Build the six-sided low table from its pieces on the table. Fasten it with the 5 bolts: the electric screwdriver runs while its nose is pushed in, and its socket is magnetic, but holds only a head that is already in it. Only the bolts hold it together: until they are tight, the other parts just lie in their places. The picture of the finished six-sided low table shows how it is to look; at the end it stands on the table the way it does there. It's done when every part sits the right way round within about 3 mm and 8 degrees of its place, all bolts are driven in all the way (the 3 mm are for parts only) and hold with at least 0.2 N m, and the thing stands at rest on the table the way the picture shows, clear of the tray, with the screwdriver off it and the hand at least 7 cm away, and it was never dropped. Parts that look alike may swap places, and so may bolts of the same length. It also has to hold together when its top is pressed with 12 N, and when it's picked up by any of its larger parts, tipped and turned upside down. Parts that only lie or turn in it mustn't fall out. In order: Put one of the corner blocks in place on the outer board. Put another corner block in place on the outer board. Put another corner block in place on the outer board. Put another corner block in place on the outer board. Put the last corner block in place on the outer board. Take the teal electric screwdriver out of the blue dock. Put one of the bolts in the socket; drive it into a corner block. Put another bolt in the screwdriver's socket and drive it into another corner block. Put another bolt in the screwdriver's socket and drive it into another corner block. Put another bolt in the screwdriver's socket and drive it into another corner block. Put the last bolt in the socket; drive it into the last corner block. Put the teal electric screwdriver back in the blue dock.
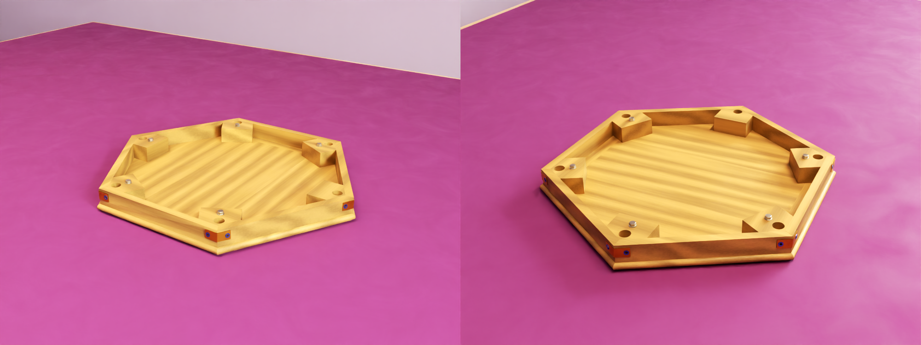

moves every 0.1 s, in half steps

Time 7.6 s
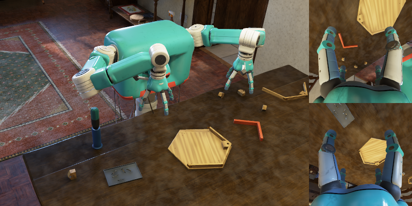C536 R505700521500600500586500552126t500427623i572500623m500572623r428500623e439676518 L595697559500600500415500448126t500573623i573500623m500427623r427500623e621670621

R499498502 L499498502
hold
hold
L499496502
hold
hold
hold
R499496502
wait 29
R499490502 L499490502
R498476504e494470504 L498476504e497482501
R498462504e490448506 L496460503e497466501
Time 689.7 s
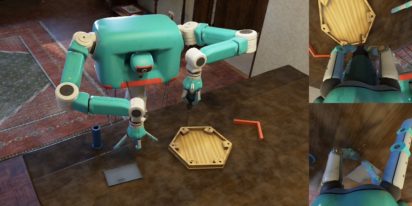C536 R485767530500600500532501405012t500487611i596500609m500513611r404500608e413705536 L544720556500600500420500440026t500520621i520500622m500480622r480500622e604664596

Li460496467r541496465
Li460496467r541496465
Li460496467r541496465
Li460496467r541496465
Li460496467r541496465
Li460496467r541496465
Li460496467r541496465
Li460496467m500542464r541496465
Li460496467r541496465
Li460496467r541496465
Li460496467m500542463r541496465
Li460496467r541496465
Li460496467r541496465
Li460496467m500542464r541496465
Li460496467r541496465
Li460496467r541496465
Li460496467r541496465
Li460496467r541496465
Li460496467r541496465
Li460496467r541496465
Li460496467r541496465
Li460496467r541496465
Li460496467r541496465
Li460496467r541496465
Li460496467r541496465
R499508502 Li460496467r541496465
R499528502 Li460496467r541496465
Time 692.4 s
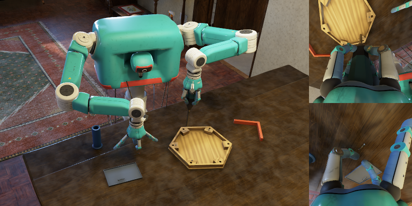C536 R485768530500600500532500405012t500487611i596500609m500513611r404500608e413706536 L544720556500600500420500440026t500520621i520500622m500480622r480500622e604664596

R499542502498500499500 Li460496467r541496465
R502540501 Li460496467r541496465
R502532501 Li460496467r541496465
R501526502 Li460496467r541496465
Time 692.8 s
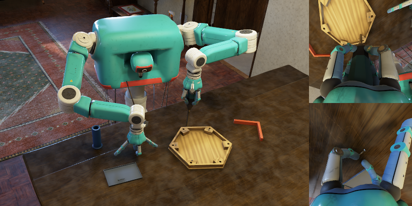C536 R485777530500600500532500405012t500487611i596500609m500513611r404500608e414710538 L544720556500600500420500440026t500520621i520500622m500480622r480500622e604664596

R501518502 Li460496467r541496465
R499506502 Li460496467r541496465
Li460496467r541496465
Li460496467r541496465
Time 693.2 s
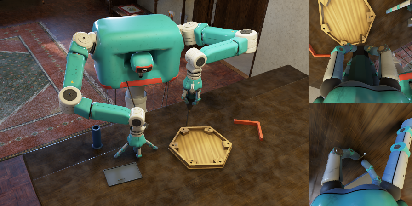C536 R485779530500600500532500405012t500487611i596500609m500513611r404500608e414712538 L544720556500600500420500440026t500520621i520500622m500480622r480500622e604664596

Li460496467r541496465
Li460496467r541496465
R499498502 Li460496467r541496465
R499500502 Li460496467r541496465
R499502502 Li460496467r541496465
R499502502 Li460496467r541496465
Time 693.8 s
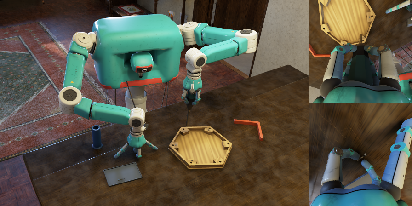C536 R485780530500600500532500405012t500487611i596500609m500513611r404500608e414712538 L544720556500600500420500440026t500520621i520500622m500480622r480500622e604664596

R499502502 Li460496467r541496465
R499502502 Li460496467r541496465
R499502502 Li460496467r541496465
Rt500505500m500495500 Li460496467r541496465
Li460496467r541496465
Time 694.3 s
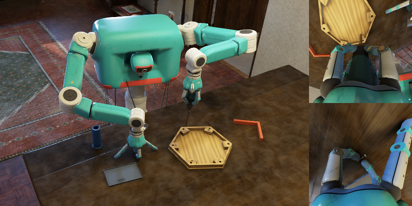C536 R485781530500600500532500405008t500490610i596500609m500511611r404500608e414712538 L544720556500600500420500440026t500520621i520500622m500480622r480500622e604664596

R499502502500502500500 Li460496467r541496465
Rt500504501m500496501 Li460496467r541496465
Rt500504501m500496501 Li460496467r541496465
Rt500504501m500496501 Li460496467r541496465
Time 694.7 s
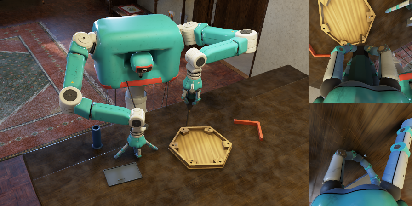C536 R485780530500600499531499405000t500495611i596500609m500507611r404500608e415712538 L544720556500600500420500440026t500520621i520500622m500480622r480500622e604664596

Rt500499500m500499500 L499494502i460496467r541496465
R498502501500500500500t500501498i499500500m500497497r501500501e502484494 Li460496467r541496465
Rt500502497i498500502m500495496r503500503 Li460496467r541496465
Ri497500503m500496497r504500504 Li460496467r541496465
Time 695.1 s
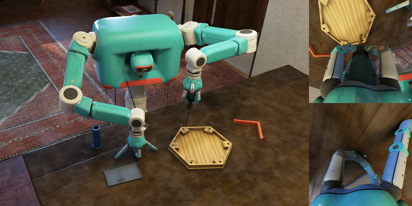C536 R485781530500600499531499405000t500495610i594500611m500506610r405500610e415710537 L544720556500600500420500440026t500520621i520500622m500480622r480500622e604664596

R499494502t500503499i497500502r505500504 Li460496467r541496465
R499486502i497500503 L496494501i460496467r541496465
R499478502i497500503m500496498r503500503 L478498489499492516500i460496467r541496465
R497468503t500503498i495500504m500494496r502500501 L455502474495484538500i460496467r541496465
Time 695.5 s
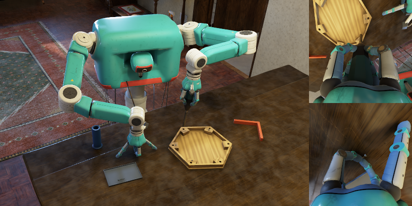C536 R485778530500600500531499405000t500495610i591500613m500506610r411500615e415709537 L540720554491600499423493437026t500520621i520500622m500480622r480500622e604665596

R493452502501498496500t500504497m500493495r501500501 L436504462492478554500i460496467r541496465
R487436500503496488500m500492495r503500502 L423506457494474563500i460496467r541496465
R461434499509490463500i498500501r505500504 L423508459495474561500i460496467r541496465
R431440501513484435500t500505497i498500501r504500503 L432508463494476557500i460496467r541496465
